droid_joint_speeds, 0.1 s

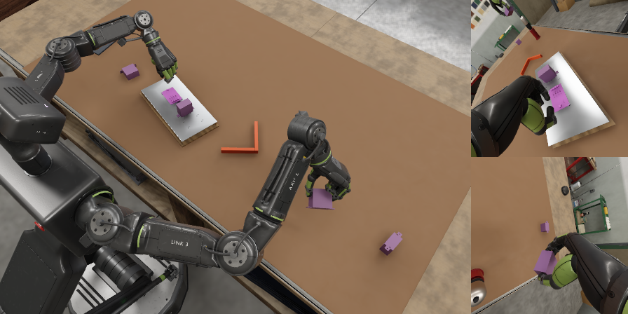R joints 110 67 -80 77 58 -113 38, 439 -559 1023, -33 -5 -94, 64 -75 -19, 47, tips 16 14 124, 24 76 125, 6 76 125, -10 43 56, -21 42 51. L joints 91 30 -94 46 133 -86 -88, 575 190 843, -1 -5 -100, 21 98 -5, 5, tips 17 -33 106, 18 -62 108, 6 -44 74, -10 -40 66, -21 -39 60. Torso joints 279. Base. Camera -32 -666 1863, 42 35 -84, 64 -77 0

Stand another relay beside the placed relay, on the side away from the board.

[-0.10, -0.10, 0.32, 0.29, 0.50, -0.13, 0.43, 0.66, 0.000, 0.000, 0.000, 0.000, 0.000, 0.000, 0.000, 0.000, 0.000, 0.000, 0.000, 0.000, 0.000, 0.000, 0.000, 0.00, 0.00, 0.00, 0.00, 0.00, 0.00, 0.00, 0.95, 0.000, 0.000, 0.000, 0.000, 0.000, 0.000, 0.000, 0.000, 0.000, 0.000, 0.000, 0.000, 0.000, 0.000, 0.000, 0.000, 0.000, 0.000, 0.00]
